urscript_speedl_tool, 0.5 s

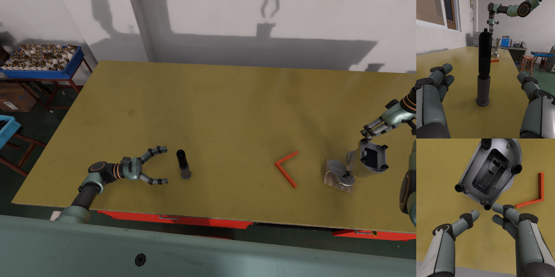R 598 558 375, 0 100 0, -97 0 -24, 22, tips 0 -20 145, 12 19 147, -12 19 146. L -173 660 302, 99 0 16, 16 0 -99, 116, tips 0 67 145, 12 -66 146, -12 -66 147. Base. Camera 799, 0 84 54, 100 0 0

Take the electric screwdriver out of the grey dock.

speedl(in_tool([0.000, -0.001, 0.000, 0.00, 0.00, 0.00]), a=5) # right
rq_move(210) # right
set_thumb([0.000, 0.000, 0.000]) # right
set_index([0.000, 0.000, 0.000]) # right
set_middle([0.000, 0.000, 0.000]) # right
speedl(in_tool([-0.001, -0.002, 0.036, -0.02, 0.00, 0.00]), a=5) # left
rq_move(20) # left
set_thumb([0.000, 0.000, 0.000]) # left
set_index([0.000, 0.000, 0.000]) # left
set_middle([0.000, 0.000, 0.000]) # left
set_base([0.000, 0.000, 0.000])
